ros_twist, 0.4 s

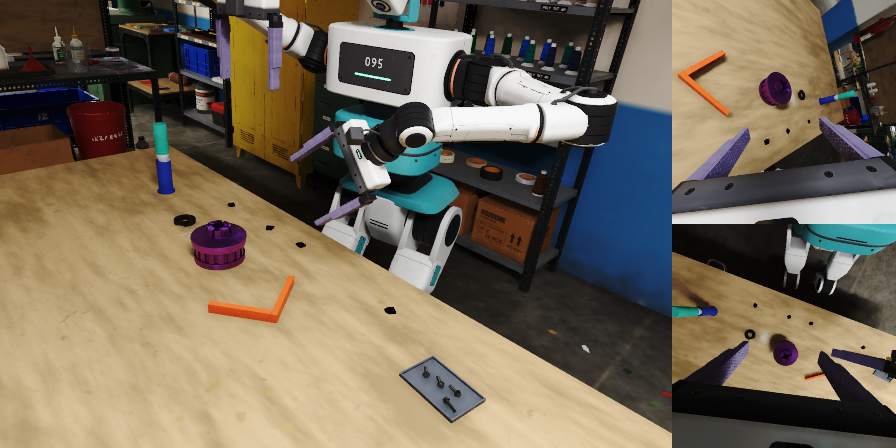R 418 -140 1130, 0 0 -100, 0 100 0, 128. L 458 64 951, 9 -76 -65, -21 -65 73, 128. Base. Camera 1177 613 1337, -74 -50 -46, -58 81 6

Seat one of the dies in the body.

right_twist: {linear: {x: 0.000, y: 0.000, z: 0.000}, angular: {x: 0.00, y: 0.00, z: 0.00}}
right_gripper: {position: 0.128}
left_twist: {linear: {x: 0.018, y: 0.237, z: -0.139}, angular: {x: 0.96, y: -0.35, z: -0.60}}
left_gripper: {position: 0.128}
cmd_vel: {linear: {x: 0.000, y: 0.000}, angular: {z: 0.000}}
